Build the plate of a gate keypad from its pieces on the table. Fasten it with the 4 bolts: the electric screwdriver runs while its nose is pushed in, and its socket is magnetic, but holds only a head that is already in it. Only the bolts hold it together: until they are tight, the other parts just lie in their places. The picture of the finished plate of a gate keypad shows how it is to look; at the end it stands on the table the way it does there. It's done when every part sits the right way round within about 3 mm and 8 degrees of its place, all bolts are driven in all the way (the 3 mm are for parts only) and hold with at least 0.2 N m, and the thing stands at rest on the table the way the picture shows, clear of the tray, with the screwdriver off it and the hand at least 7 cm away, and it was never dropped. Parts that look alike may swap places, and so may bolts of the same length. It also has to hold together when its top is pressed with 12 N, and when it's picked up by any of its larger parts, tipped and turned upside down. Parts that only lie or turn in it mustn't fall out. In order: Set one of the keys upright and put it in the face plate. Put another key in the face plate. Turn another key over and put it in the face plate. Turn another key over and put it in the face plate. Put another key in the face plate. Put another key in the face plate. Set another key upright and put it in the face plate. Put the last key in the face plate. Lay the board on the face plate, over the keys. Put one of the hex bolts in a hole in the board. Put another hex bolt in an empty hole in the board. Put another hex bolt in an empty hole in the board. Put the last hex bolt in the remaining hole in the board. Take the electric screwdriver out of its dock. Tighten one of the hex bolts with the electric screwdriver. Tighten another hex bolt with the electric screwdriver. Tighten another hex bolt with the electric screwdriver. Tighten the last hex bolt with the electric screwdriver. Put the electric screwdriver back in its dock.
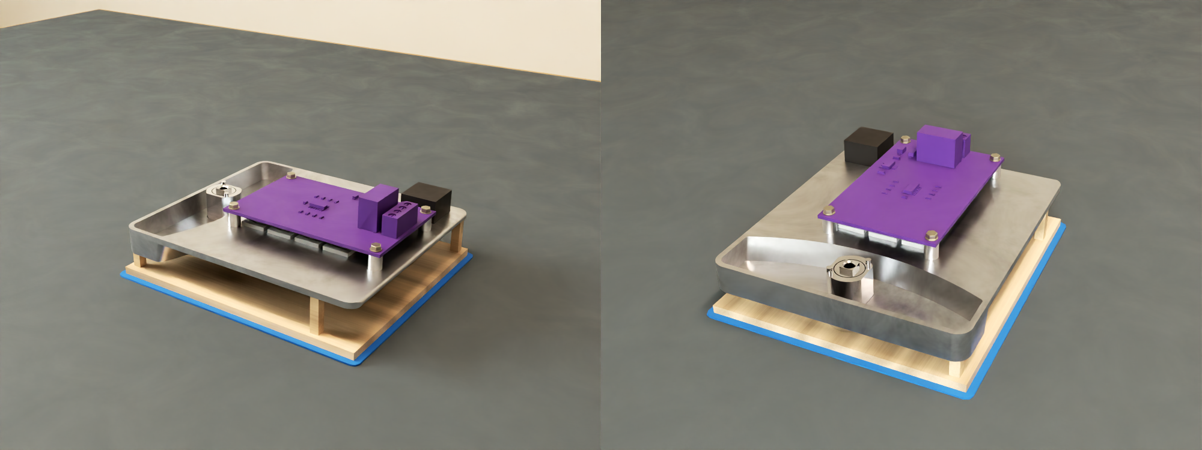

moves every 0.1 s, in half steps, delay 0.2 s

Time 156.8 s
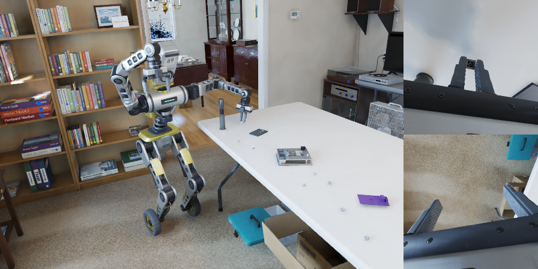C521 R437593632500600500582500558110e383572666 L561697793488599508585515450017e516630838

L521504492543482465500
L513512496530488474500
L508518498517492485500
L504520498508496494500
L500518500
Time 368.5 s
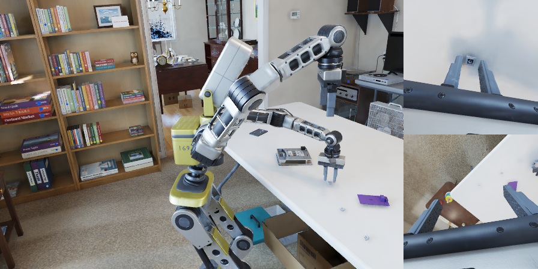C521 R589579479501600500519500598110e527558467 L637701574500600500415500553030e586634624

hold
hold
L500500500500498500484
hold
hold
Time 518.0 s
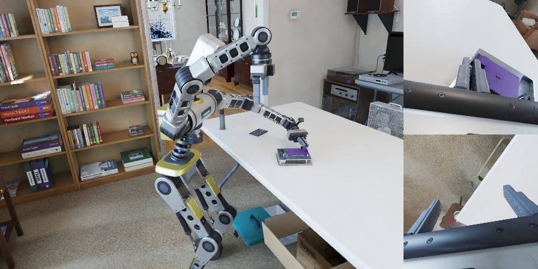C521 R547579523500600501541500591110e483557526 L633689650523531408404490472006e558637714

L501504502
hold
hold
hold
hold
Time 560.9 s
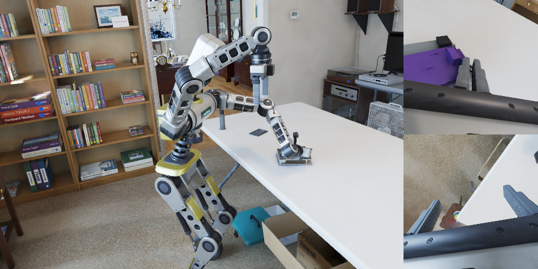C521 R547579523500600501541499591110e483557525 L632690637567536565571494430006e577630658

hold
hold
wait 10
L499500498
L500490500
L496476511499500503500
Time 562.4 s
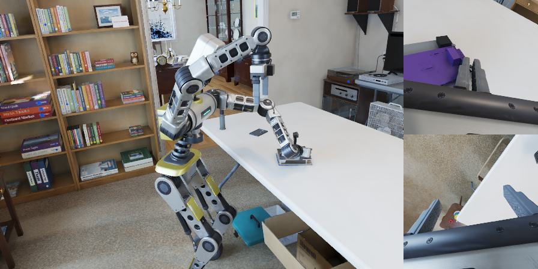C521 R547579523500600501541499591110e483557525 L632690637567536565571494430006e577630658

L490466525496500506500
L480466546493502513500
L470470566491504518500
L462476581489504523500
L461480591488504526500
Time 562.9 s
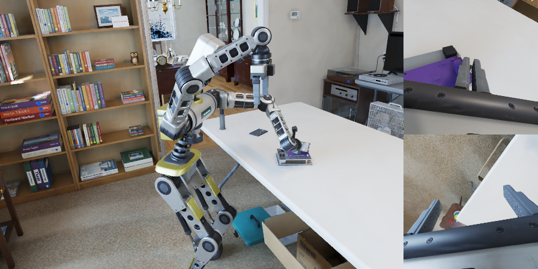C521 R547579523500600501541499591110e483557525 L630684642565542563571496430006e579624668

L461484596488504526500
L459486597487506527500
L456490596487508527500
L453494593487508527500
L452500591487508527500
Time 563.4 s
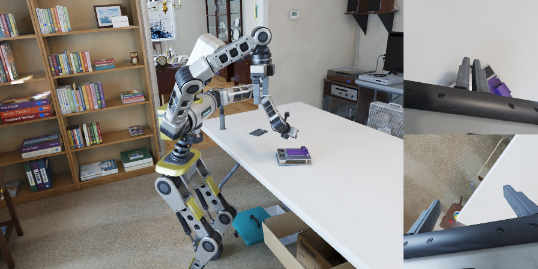C521 R547579523500600501541499591110e483557525 L619679667556563554567504426006e571615701

L454502590487508527500
L454506592486508525500
L457506593486508525500
L457508593486508525500e389532555
L458508595485510523500
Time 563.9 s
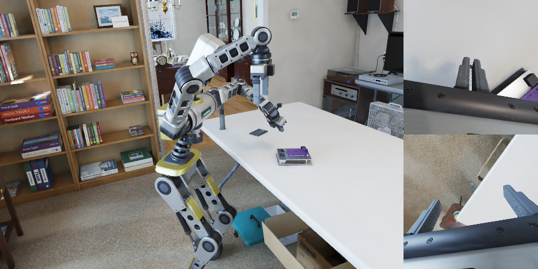C521 R547579523500600501541499591110e483557525 L606678692542582540559509420006e545615729

L457512593485510523500e403534529
L454518590485510523500
L454528588485510523500
L458536586484510521500
L460540585484512521500e461512502
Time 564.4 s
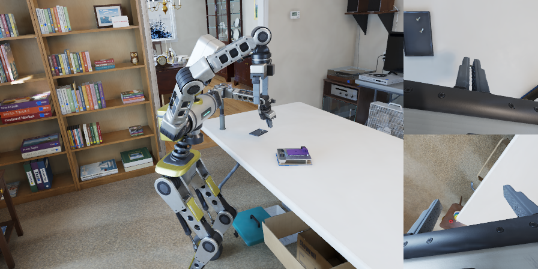C521 R547579523500600501541499591110e483558526 L594681718525594523549509413006e518624740

L461542587485512519500
L461544582485510519500
L462546572487508518500
L470546555488508513500e504508498
L479544538493506508500
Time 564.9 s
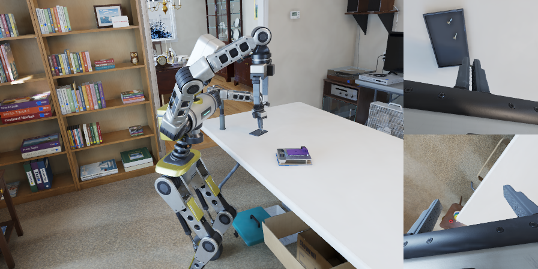C521 R547579523500600501541500591110e483558526 L583692741507600507539503408006e508626740

L488536521
L495524507
L498512501500500500500
hold
hold
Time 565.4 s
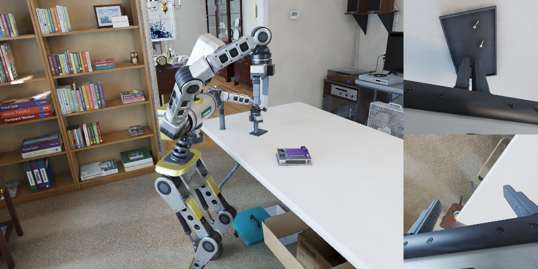C521 R547579523500600501541500591110e483557525 L578703751500600500535500406006e510627740

L502500499
hold
L500500500500500500508
hold
hold
hold
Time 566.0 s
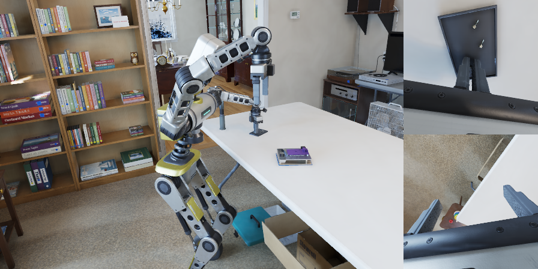C521 R547579523500600501541499591110e483557525 L578704751500600500535500406014e510627740

L500498500500500500512
L500492500
L499486503
L498478501
L500474500
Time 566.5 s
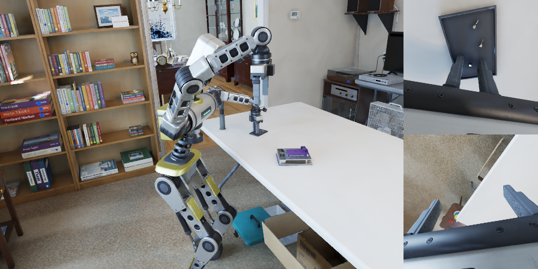C521 R547579523500600501541500591110e483557525 L578702751500600500535500406026e510626740

L500476500
L500482500e496504500
hold
L500498500
hold
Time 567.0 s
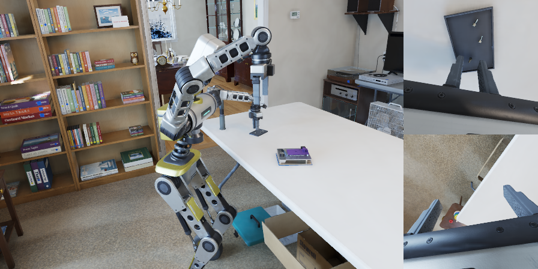C521 R547579523500600501541499591110e483557525 L578697751500600500535500406026e508626740

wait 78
L500504500500504500483
L501514497500512500500
L501522497500518500500
L499528498500516500500
L500528500500510500500
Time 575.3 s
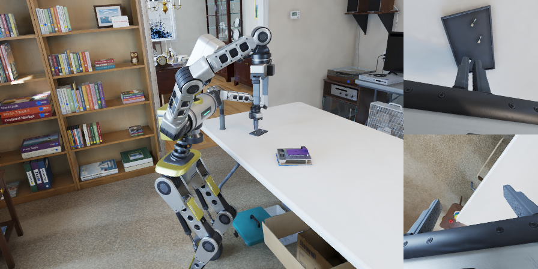C521 R547579523500600501541499591110e483557526 L578699750500600500530500404009e508626740

L501520502
L500512500500502500500
L499508498
L500506500
hold
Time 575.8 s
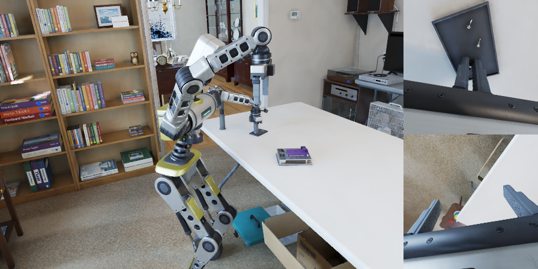C521 R547579523500600501541500591110e483557526 L578704750500600500523500403009e510626740

hold
hold
hold
L500502500500500500497
hold
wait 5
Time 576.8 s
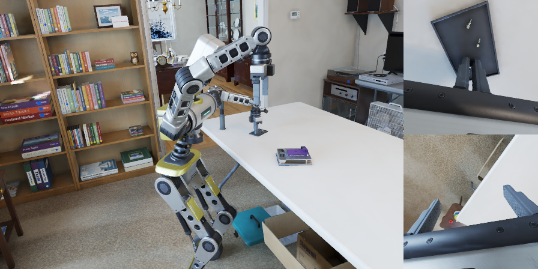C521 R547579523500600501541499591110e483557526 L578704750500600500523500403006e510626740

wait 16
L500502500500500500497
L500496500
L500488500
L499472498e491504500
L502458495502498499500
L513452480504496496500
L521454461507496492500
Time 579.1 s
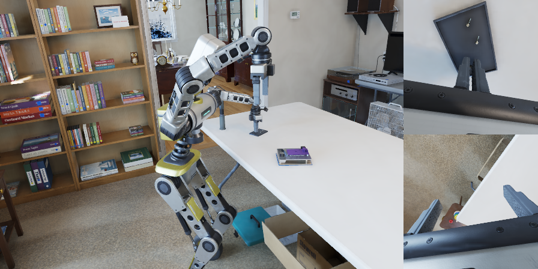C521 R547579523500600501541500591110e483557526 L578700750500600500523500403006e509626740

L529460441513494489500e498498501
L538470425517492485500
L544474418518490482500
L545472415517490480500
L546474414516490479500e547494496
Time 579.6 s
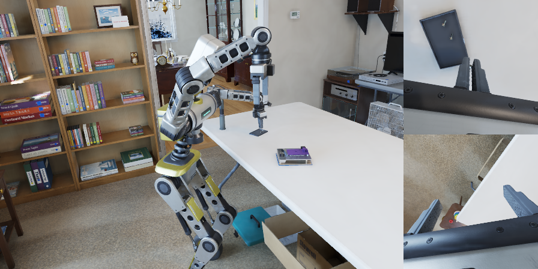C521 R547579523500600501541500591110e483558526 L586689735511599512529508405006e509625740

Re500500500 L547478416516490479500
L545482415517490480500e572486487
L544482413516490479500
L546490412515490477500
L546498412515490477500
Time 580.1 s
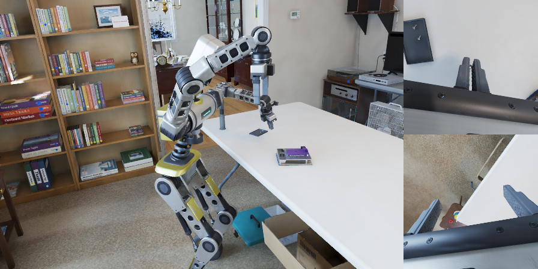C521 R547579523500600500541500591110e483558526 L598683712528592529540517410006e523621739

L545498411515490477500
L546496408513490478500e612472424
L546496408513490478500
L546496408514492475500
L546498410514492475500e585496393
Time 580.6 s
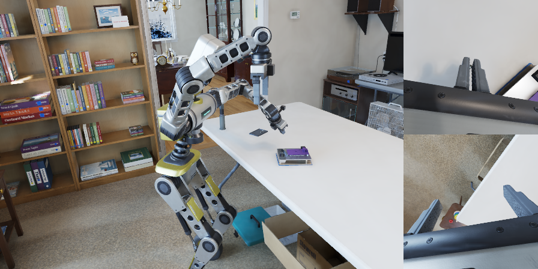C521 R547579523500600500541500591110e483557526 L611681687543578545552519417006e552615724

L547498411514492475500
L546496412514494475500
L543500411513494476500
L543502411513494476500
L544504409514496475500
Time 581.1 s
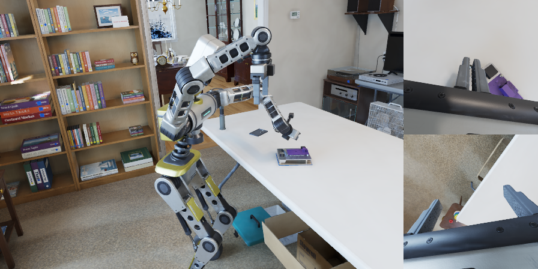C521 R547579523500600501541500591110e483558526 L623681662556559558562517424006e574615695

L544504409513496473500
L541504412512496474500
L537506426510498479500
L527512442508500485500
L517512462505500488500
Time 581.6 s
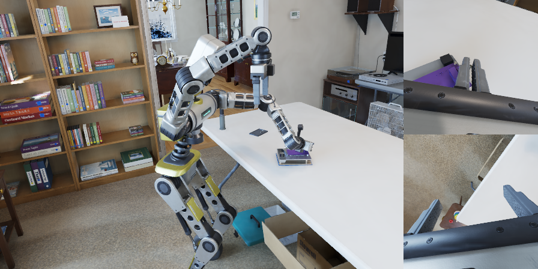C521 R547579523500600500541500591110e483558526 L635682638564537568570510429006e579624662

L509512482
L504508496
L500504500500502500500
hold
hold
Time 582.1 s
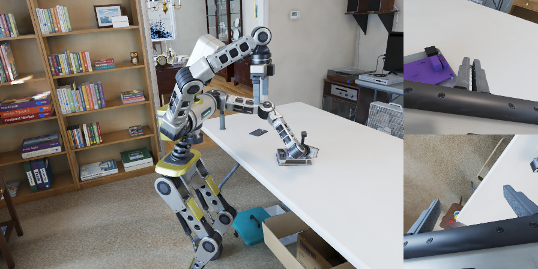C521 R547579523500600500541500591110e483558526 L638684631566531569571507430006e576630649

hold
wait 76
L495500507
L487500513
L478502522
L472506530
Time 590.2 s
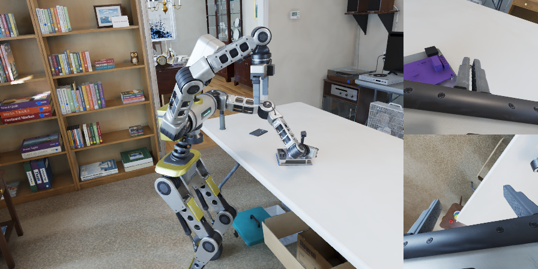C521 R547579523500600501541499591110e483558526 L637685631566531569570507429006e576630650

L479514524
L488524513502498499500
L496526504
L499520498
L499512498
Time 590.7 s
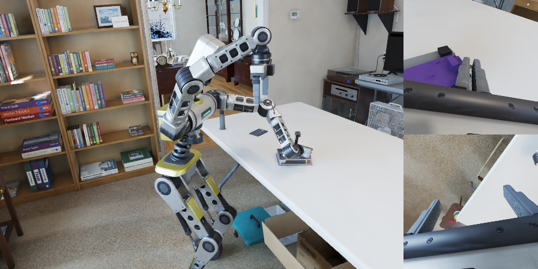C521 R547579523500600501541499591110e483558526 L632688637566530569571507429006e577630656

L500508500
hold
hold
hold
hold
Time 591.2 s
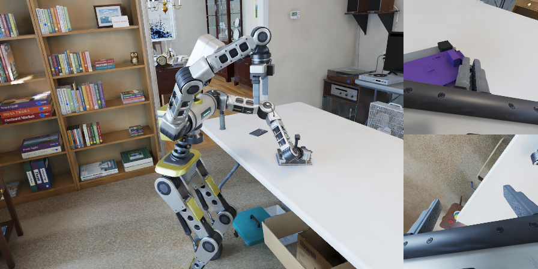C521 R547579523500600501541499591110e483558526 L632690637566530569571507430006e576632654

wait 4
L502504499
hold
L504504498
hold
L502502499
L502500499
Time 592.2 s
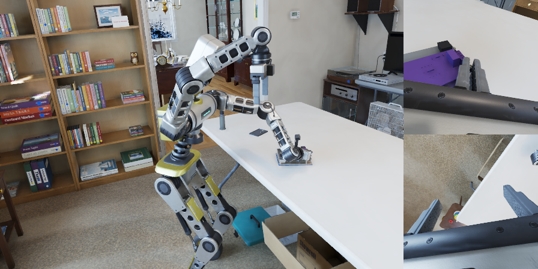C521 R547579523500600501541499591110e483558526 L632690637566530569571507430006e576632654

hold
hold
hold
hold
hold
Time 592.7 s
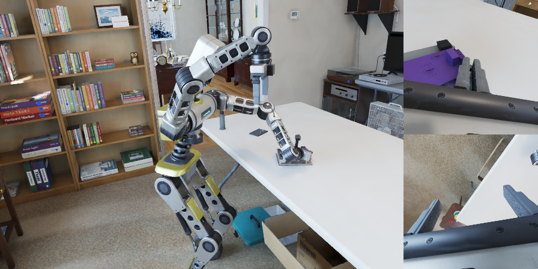C521 R547579523500600501541500591110e483558526 L632691637565530569571508430006e576633654

hold
hold
L502500499500502500511
hold
L502500499
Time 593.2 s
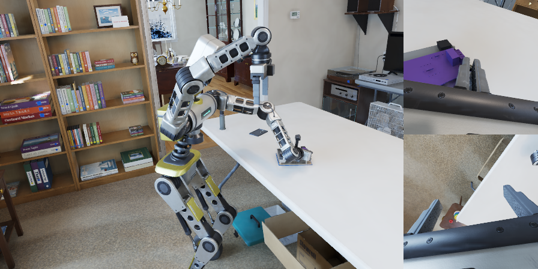C521 R547579523500600501541500591110e483558526 L632691637565530569571508430006e576633654

hold
hold
hold
hold
hold
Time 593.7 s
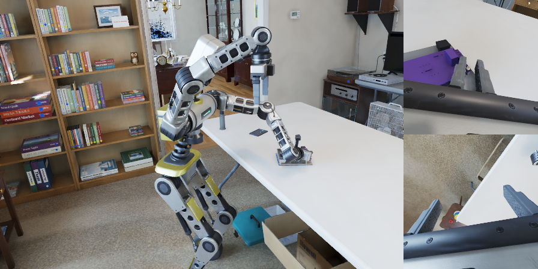C521 R547579523500600501541500591110e483558526 L632691636566530569570508429017e576633654

hold
hold
L500496500
L498490501
L496482500500498500500e503482501
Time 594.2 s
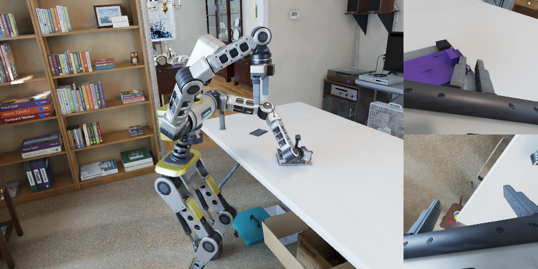C521 R547579523500600501541500591110e483558526 L632691636566530569570508429017e576632654

L495474498
L496474496
L496480496500500500509
L496488497
L499496498
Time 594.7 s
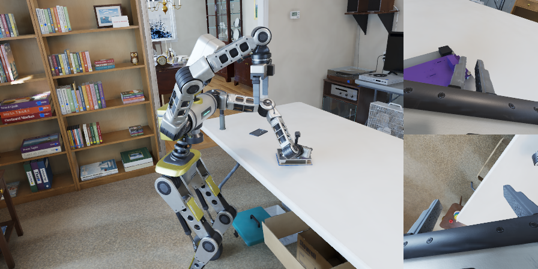C521 R547579523500600501541500591110e483557526 L631686636566530569571507430017e577628655

hold
hold
hold
hold
hold
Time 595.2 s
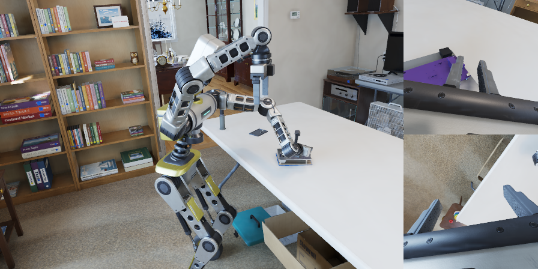C521 R547579523500600501541499591110e483557526 L631684635566530569571507430026e577628655

hold
hold
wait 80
L500496500
L500490500
L500478500
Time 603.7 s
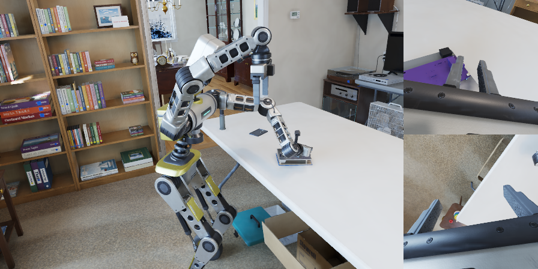C521 R547579523500600501541500591110e483557526 L631684635566530569571507430026e577628655

L500468500
L500460500
L500456500e504466507
Re500502500 L500464500
L500476500e502472499
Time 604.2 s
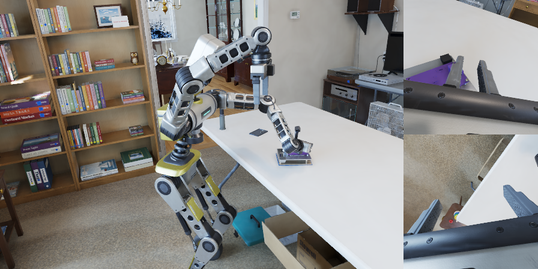C521 R547579523500600501541500591110e483557526 L631677635566530569571507430026e578623657

L501490502
L500494500
hold
hold
hold
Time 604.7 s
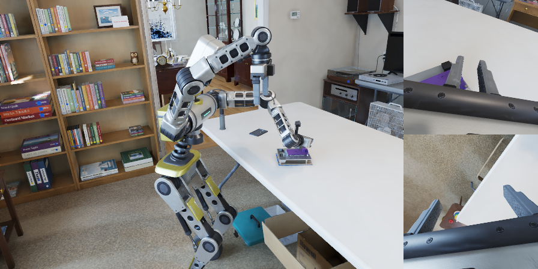C521 R547579523500600501541499591110e484558526 L631672636566530569571508430026e579618657

hold
R497500499 L501500497 B500500496
R492500493500502500500 L502500486500502500500 B500500486
R481500485500506500500 L502500468500506500500 B500500474
R470500477500508500500 L501500453500508500500 B500500463
R465500475500510500500 L500500446500510500500 B500500454
